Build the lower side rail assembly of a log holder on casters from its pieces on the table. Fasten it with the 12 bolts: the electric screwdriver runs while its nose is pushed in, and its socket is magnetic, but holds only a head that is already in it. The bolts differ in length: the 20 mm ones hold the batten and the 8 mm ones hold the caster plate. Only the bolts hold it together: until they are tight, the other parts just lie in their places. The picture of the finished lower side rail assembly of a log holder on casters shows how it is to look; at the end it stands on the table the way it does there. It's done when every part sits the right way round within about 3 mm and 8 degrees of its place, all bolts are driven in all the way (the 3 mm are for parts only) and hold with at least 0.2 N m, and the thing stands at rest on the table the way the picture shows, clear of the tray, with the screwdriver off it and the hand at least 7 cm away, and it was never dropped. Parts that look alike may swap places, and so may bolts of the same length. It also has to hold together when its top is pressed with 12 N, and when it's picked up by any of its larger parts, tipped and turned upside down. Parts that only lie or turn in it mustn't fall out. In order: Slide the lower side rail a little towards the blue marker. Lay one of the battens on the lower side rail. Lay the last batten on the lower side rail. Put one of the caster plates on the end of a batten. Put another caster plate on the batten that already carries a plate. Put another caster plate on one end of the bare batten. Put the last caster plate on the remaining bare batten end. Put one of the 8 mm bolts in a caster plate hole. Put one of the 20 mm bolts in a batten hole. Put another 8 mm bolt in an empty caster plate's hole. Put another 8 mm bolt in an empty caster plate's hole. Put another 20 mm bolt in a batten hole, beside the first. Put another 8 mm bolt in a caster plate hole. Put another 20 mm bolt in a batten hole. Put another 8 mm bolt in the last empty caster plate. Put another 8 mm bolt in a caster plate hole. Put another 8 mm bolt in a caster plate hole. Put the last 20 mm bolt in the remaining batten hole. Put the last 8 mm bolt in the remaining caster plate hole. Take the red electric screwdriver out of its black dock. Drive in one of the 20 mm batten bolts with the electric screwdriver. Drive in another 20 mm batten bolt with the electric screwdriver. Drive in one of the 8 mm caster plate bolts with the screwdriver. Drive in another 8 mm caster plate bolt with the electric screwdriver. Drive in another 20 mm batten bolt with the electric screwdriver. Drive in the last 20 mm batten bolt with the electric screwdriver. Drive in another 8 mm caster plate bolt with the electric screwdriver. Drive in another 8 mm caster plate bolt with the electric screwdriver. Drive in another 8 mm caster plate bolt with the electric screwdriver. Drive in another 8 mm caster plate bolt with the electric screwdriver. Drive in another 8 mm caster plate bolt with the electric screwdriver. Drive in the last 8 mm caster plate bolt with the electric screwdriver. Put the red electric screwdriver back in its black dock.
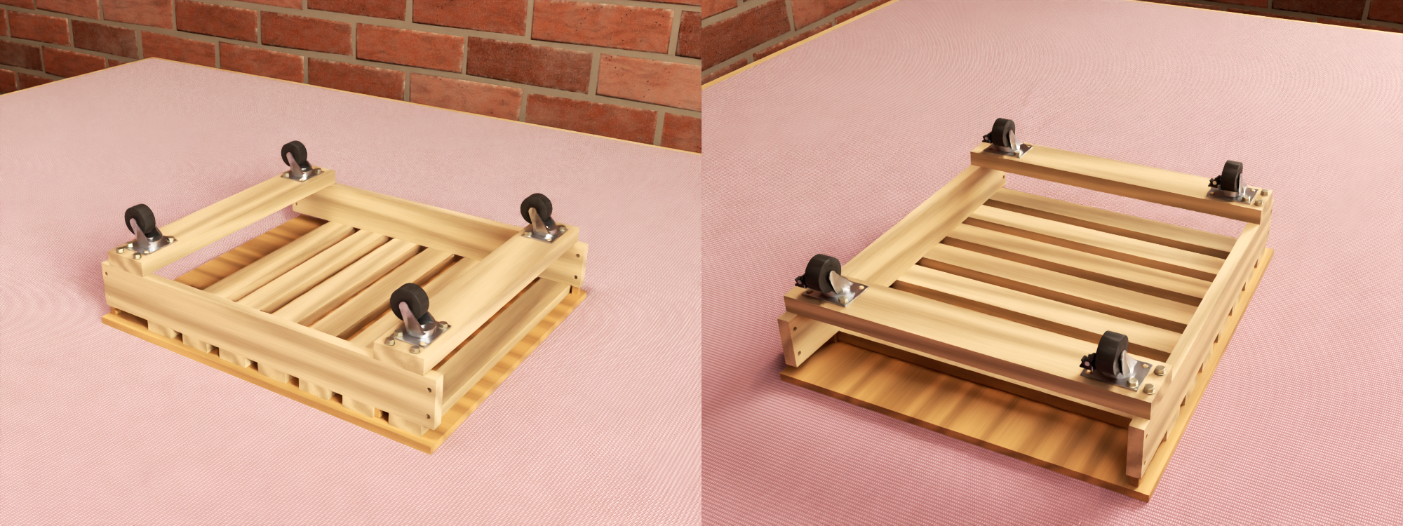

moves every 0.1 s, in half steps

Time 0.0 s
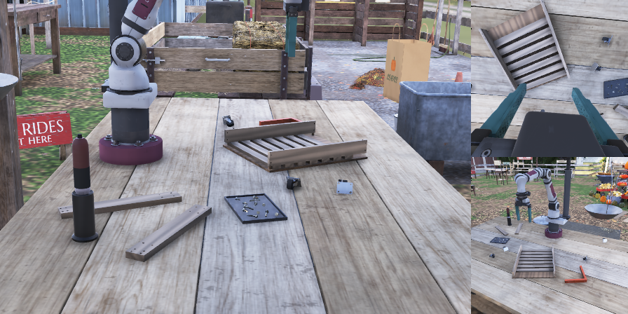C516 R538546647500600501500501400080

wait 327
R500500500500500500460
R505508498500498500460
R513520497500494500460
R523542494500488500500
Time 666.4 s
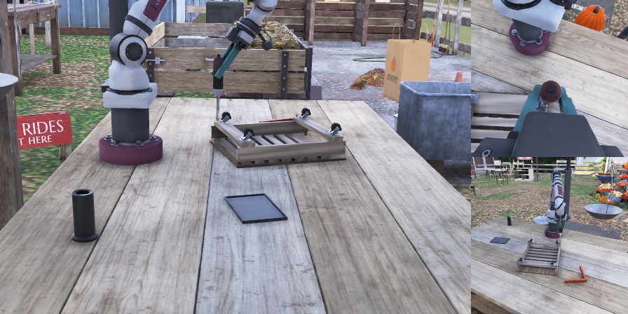C516 R489569693445582484472500596029

hold
R500510500
R501510498
hold
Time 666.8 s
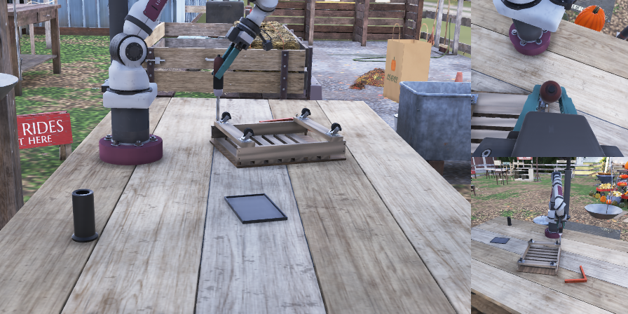C516 R489569693444581484472500596029

R501508498
hold
R500508500
hold
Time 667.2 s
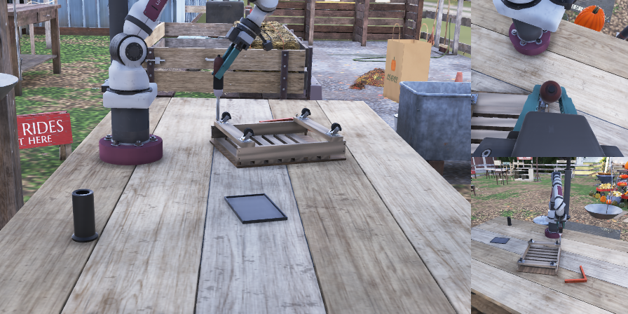C516 R489569693444581484472500596029

R500508500
R500510500
hold
hold
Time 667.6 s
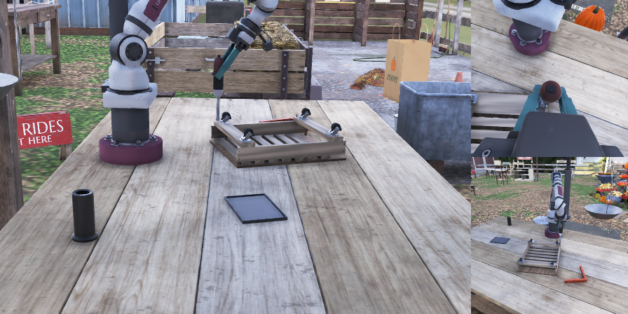C516 R489569693444581484472500596029

hold
hold
R501510498
hold
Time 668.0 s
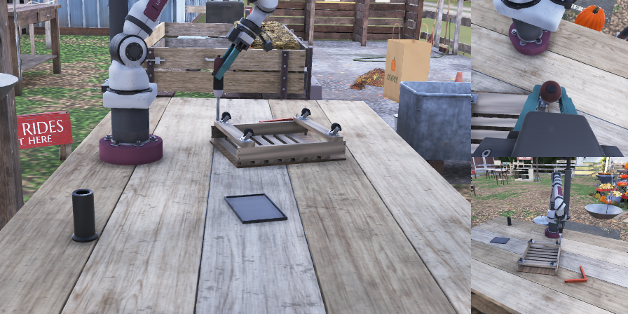C516 R489569693444581484472500596029

hold
R498510499
hold
hold
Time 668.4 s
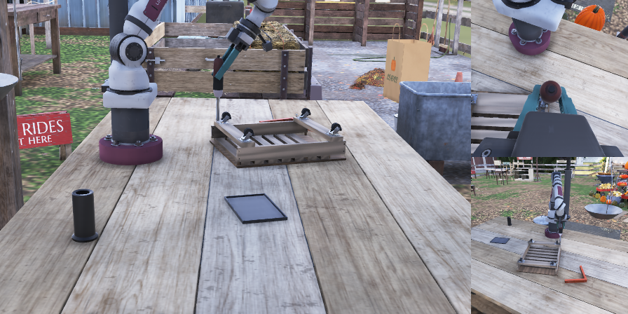C516 R489569693444582484472500596029

R501512498
R500512500
R500512500
hold
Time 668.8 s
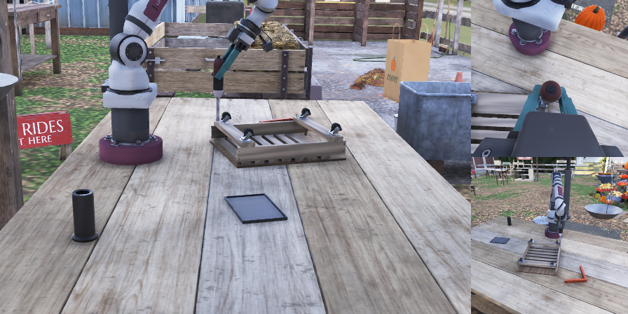C516 R489569693444581484472500596029

hold
hold
hold
hold
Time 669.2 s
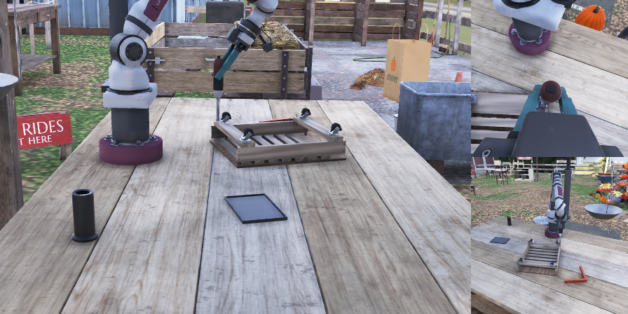C516 R489570693444581484472500596029

hold
hold
hold
hold
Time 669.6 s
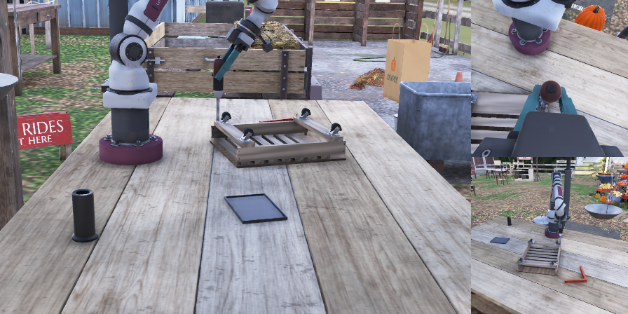C516 R489570693444582484472500596029

hold
hold
hold
hold
